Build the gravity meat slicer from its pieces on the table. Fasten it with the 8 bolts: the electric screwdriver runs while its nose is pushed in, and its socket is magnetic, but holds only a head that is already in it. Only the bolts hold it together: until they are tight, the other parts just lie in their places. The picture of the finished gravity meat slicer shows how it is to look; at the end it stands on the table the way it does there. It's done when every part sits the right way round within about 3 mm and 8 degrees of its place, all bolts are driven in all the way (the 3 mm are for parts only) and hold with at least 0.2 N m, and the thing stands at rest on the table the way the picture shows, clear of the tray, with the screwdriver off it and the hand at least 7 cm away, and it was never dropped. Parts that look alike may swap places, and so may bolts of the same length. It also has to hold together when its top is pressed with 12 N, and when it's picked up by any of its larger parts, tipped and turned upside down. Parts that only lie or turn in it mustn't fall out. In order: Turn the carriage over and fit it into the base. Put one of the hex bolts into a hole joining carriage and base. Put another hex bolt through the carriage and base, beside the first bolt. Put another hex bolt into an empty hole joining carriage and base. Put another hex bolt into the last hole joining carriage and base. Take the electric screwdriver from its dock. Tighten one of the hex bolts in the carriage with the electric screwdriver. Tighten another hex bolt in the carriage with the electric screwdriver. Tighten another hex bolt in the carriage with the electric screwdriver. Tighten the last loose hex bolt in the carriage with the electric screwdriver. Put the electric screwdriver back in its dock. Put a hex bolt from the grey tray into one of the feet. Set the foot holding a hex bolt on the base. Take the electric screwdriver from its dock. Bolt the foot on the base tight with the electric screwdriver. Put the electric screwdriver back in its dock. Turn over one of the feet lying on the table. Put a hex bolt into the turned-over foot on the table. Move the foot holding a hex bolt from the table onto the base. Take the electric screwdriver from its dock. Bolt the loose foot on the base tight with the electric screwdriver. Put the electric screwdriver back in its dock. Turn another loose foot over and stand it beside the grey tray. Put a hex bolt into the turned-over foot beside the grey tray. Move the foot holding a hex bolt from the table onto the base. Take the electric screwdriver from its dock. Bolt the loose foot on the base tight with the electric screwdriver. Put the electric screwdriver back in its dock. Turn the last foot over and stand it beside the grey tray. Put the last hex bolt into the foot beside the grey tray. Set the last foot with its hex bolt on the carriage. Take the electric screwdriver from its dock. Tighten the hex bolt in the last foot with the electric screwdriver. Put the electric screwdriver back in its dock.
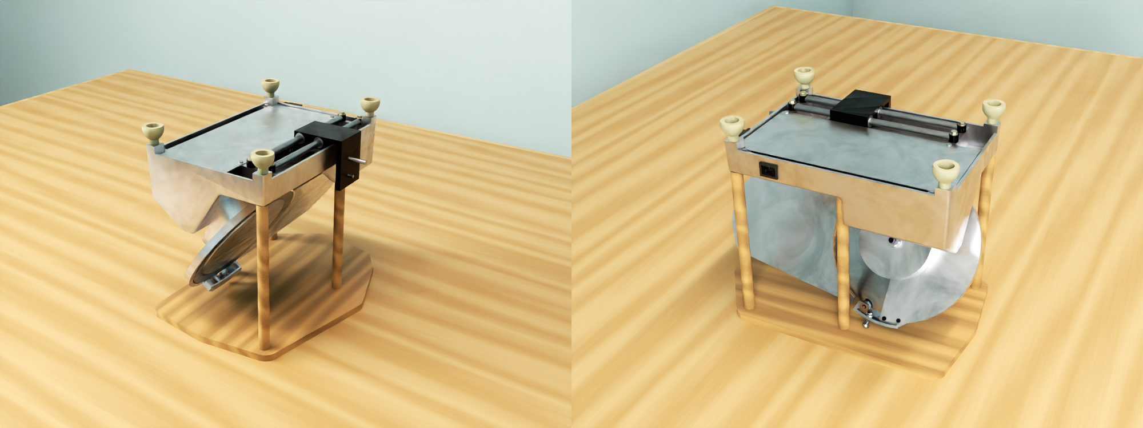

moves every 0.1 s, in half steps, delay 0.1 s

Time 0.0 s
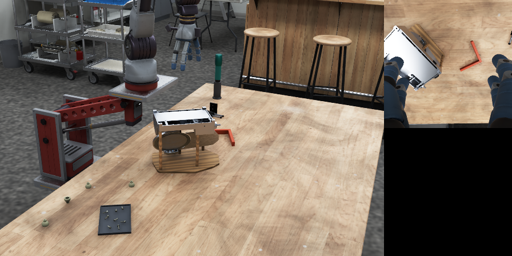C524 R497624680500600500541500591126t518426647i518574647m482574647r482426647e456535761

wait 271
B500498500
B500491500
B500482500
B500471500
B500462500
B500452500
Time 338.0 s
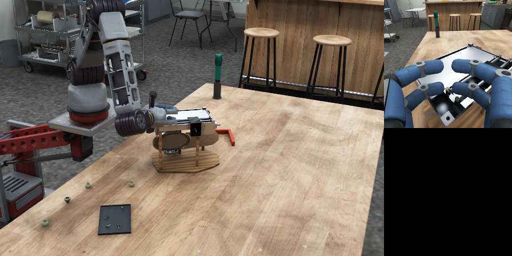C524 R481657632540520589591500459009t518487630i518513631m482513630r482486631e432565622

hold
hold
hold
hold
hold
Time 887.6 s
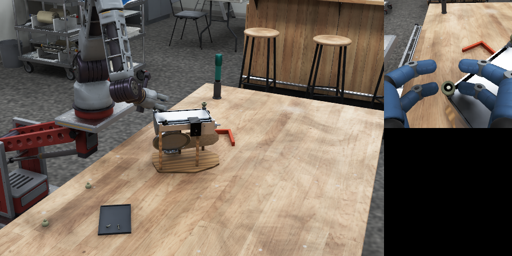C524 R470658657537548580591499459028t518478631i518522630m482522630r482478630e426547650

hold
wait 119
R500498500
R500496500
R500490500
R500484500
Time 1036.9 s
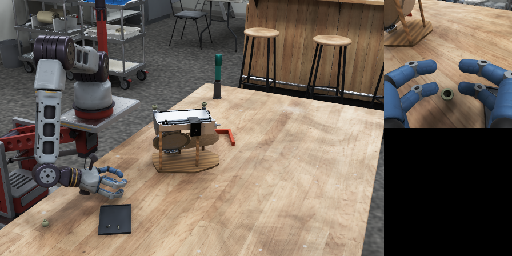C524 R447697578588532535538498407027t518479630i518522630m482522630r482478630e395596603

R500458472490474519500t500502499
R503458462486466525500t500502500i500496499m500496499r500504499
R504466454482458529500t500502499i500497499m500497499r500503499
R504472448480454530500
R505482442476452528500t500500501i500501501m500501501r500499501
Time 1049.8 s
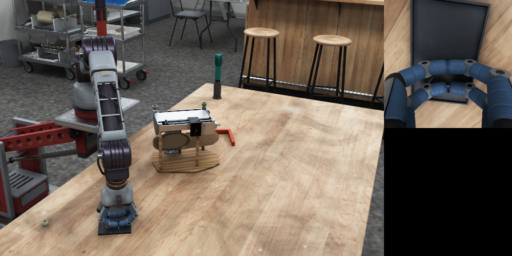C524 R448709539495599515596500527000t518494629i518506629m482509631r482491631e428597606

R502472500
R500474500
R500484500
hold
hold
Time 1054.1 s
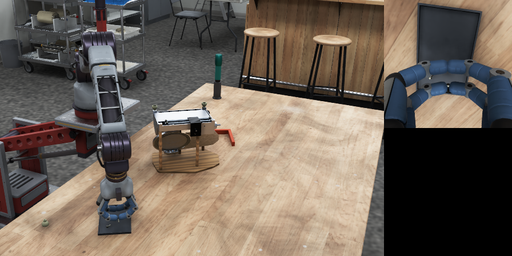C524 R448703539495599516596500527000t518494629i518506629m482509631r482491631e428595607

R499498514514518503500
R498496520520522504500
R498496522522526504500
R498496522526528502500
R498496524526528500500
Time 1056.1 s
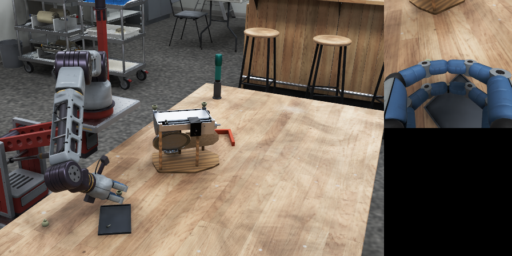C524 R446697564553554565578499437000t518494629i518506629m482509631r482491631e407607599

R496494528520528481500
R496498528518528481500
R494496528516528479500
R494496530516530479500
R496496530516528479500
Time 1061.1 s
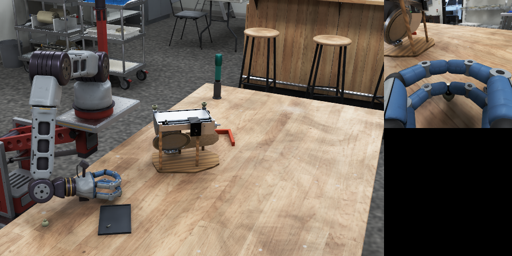C524 R445699578593510535536500407000t518494629i518506629m482509631r482491631e391609599

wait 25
R500502500
R500504500
R500506500
R500506500500500502500
R500506500
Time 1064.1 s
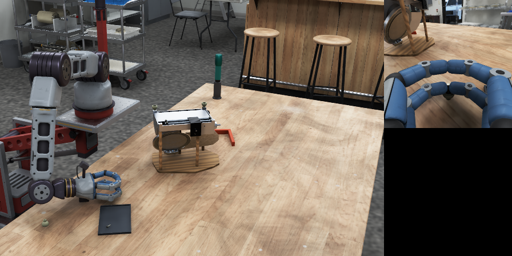C524 R445700578593510535536500407000t518494629i518506629m482509631r482491631e391609599

hold
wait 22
Rt500503499i500495498m500492495r500509495
Rt500502499i500496498m500493496r500507496
Rt500501499i500497498m500494496r500506496
Rt500501499i500498499m500495497r500505497
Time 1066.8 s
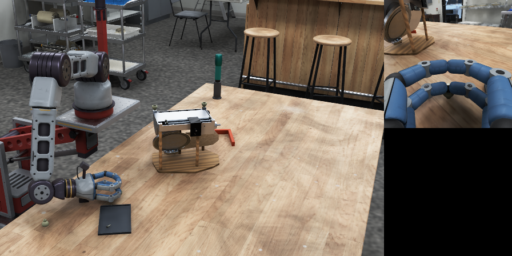C524 R445700578593511535536500407000t518494629i518506629m482509631r482491631e391609599

hold
Rt500501499i500499499m500496497r500504497
Rt500501500m500496498
Rt500500499m500497498r500503498
Rt500496501i500503501m500501499r500499499
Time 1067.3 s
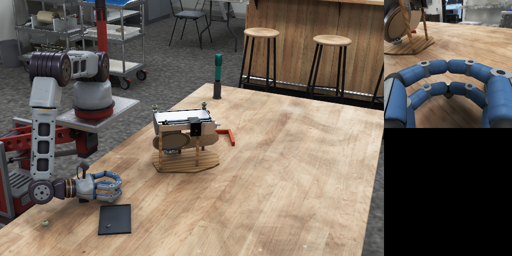C524 R445700578593511535536500407000t518493630i518506629m482509631r482491631e391609599

Rt500489501i500511501m500508500r500492500
Rt500486502i500515501m500513500r500487500
Ri500513501
hold
Rt500498500
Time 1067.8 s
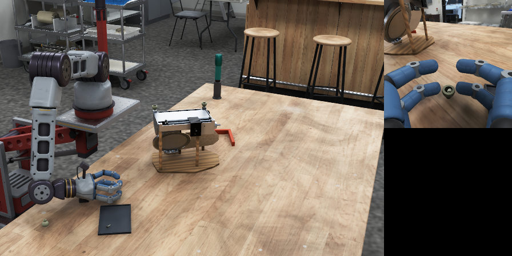C524 R445700578593511535536500407025t518479631i518520630m482520630r482480630e391609599

Rt500499499
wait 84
Rt500501500
R500500500498500502500i500499500m500499500r500501500
R502500500498500506500
R504502502495500514500
R508504503492500523500
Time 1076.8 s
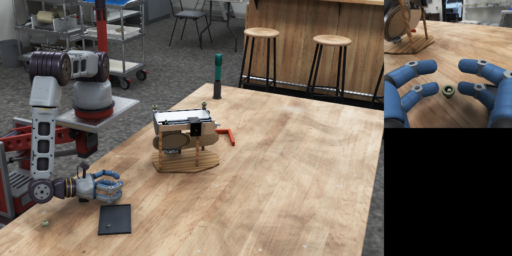C524 R445700578593513535536500407027t518479630i518521631m482521630r482479631e391608599

R508504503490500529500
R510504503488500531500
R508506503488500529500
R508506503490500527500
R504508502492500521500
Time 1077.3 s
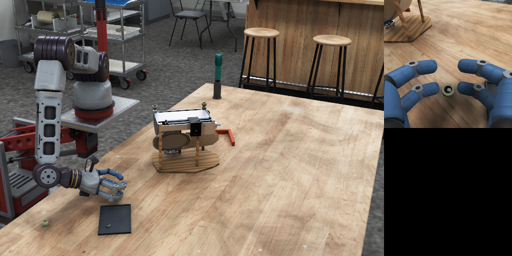C524 R447702579587536533535500406026t518479630i518521631m482521630r482479630e395596603

R504510502495500514500
R502510500
R502508500
hold
hold
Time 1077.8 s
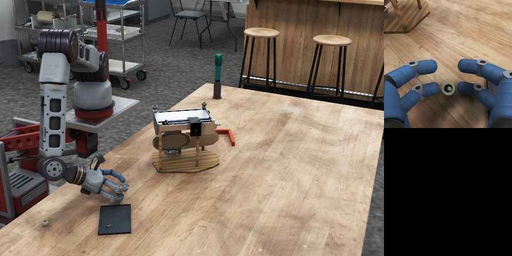C524 R448705579583546531535500406026t518479630i518521631m482521630r482479630e397593604

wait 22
Rt500503500i500497500m500497500r500503500
Rt500504500i500495500m500495500r500505500
Rt500504500i500495500
Rt500503500i500495500m500495500r500505500
Rt500503500i500495500m500499500r500501500
Rt500503500i500495500m500501500r500499500
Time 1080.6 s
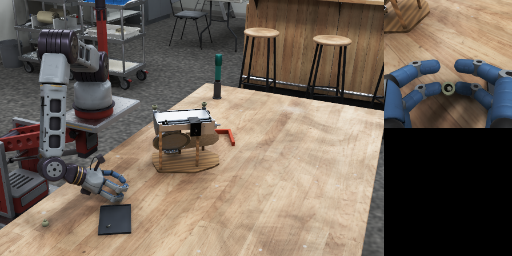C524 R448705579583546531535500406016t518483630i518515631m482517631r482483631e397593604

Rt500503500i500495500m500501500r500499500
Rt500503500i500495500
Rt500504500i500495500
Ri500495500
Rt500503500i500495500
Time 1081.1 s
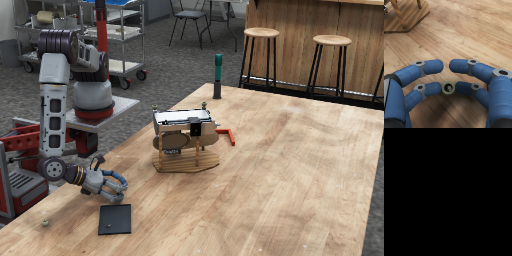C524 R448705579583546531535500406004t518488630i518508631m482518631r482482631e397593604

Rt500503500
Rt500503500
Rt500503500
Rt500503500
Rt500504500
Rt500500499i500498499m500498499r500502499
Rt500501498i500494497m500495498r500505498
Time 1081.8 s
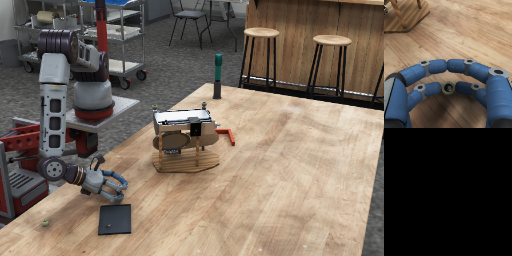C524 R448705579583546531535500406000t518493631i518506632m482518631r482482631e397593604

hold
Rt500502498i500494497
Rm500496498r500504498
Ri500496497
hold
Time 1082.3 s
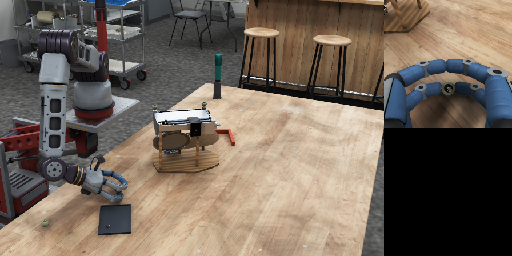C524 R448705579583546531535500406000t518492630i518504631m482516630r482484630e397593604

hold
hold
hold
hold
hold
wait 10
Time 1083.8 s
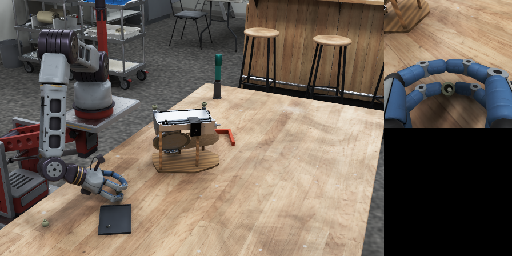C524 R448705579583546531535500406000t518492630i518504630m482516630r482484630e397593604

hold
hold
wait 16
R498498500
R498496500
R498490500
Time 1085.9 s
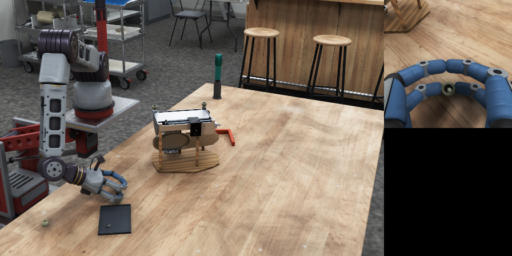C524 R448704579583546531535500406000t518492630i518504630m482516630r482484630e397592605

R500486500
R500480500
R500476500
R500478500
R500484500
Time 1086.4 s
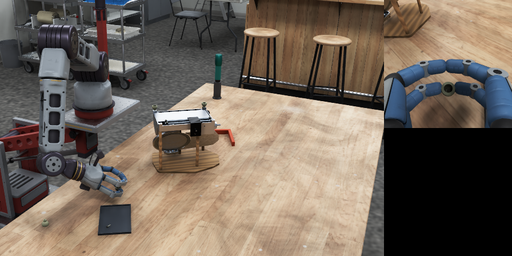C524 R448700579583547531535500406000t518492630i518504630m482516630r482484630e397588606

hold
R500496500
hold
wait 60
R502494502500498500500
R504488504500496500500
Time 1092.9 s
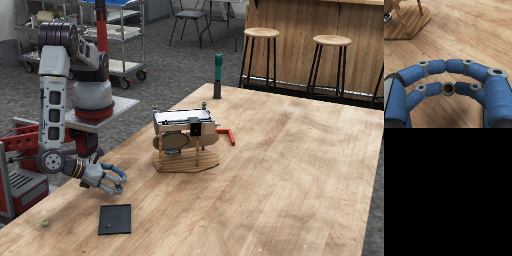C524 R448698579583546531536500407000t518492630i518504630m482516630r482484630e397588607

R506478506500492500500
R509470511500488500500
R511460515500484502500
R513454519500482502500
R512448521500480500500
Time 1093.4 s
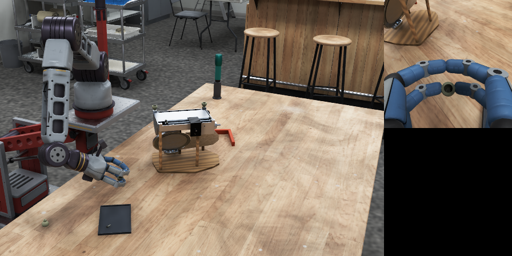C524 R450690582578547540546500411000t518492630i518504630m482516630r482484630e400582610

R514446521500480500500
R514446521500478500500
R516446523500478500500
R516446521502480500500
R516442521502480500500
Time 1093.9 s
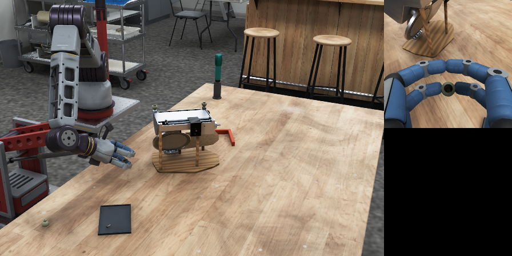C524 R453676588570548553561500420000t518492630i518504630m482516630r482484630e406574615

R516444521500480500500
R516444523500480498500
R518448522500478498500
R517448519500478500500
R517448519500480500500
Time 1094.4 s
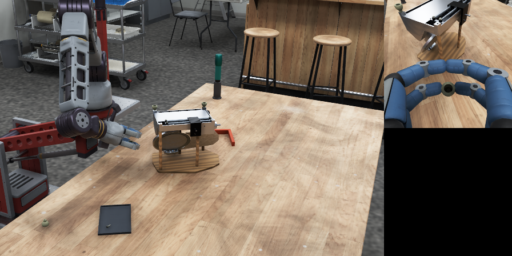C524 R457663594559548565574500433000t518492630i518504630m482516630r482484630e411567621

R514446521502480500500
R516448523502480500500
R516450525500478500500
R520458530500478500500
R524468532500478500500
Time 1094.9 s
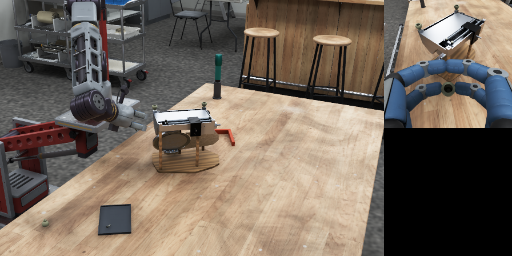C524 R461650601546548575585500447000t518492630i518504630m482516630r482484630e416562627

R527480538502480500500
R527490544500480500500
R528500550500478500500
R530504553500478500500
R532508553502480500500
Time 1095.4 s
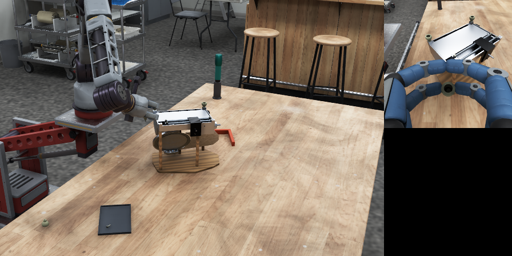C524 R467648611533548581593500462000t518492630i518504630m482516630r482484630e422560631

R532508553500480500500
R532508551500480500500
R530506549500482500500
R525506540500484500500
R520504532500486500500
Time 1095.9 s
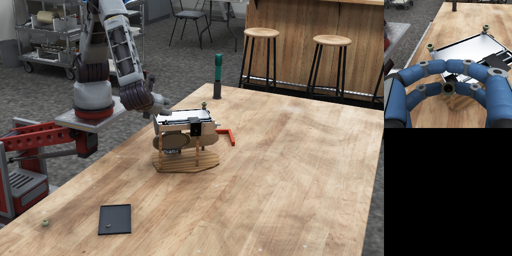C524 R474650625518548586598500479000t518492630i518504630m482516630r482484630e432558636

R512502521500490500500
R509502515
hold
hold
hold
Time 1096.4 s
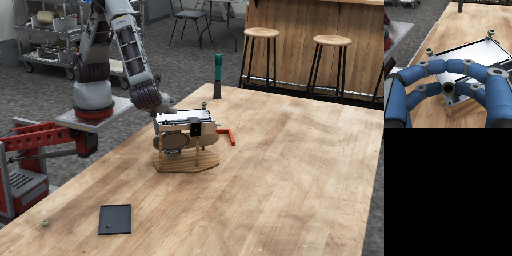C524 R476650628514548587599500484000t518492630i518504630m482516630r482484630e434558637

hold
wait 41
R500504496498500498500
R499510492498500496500
R499516490498500496500
R499516492500500496500
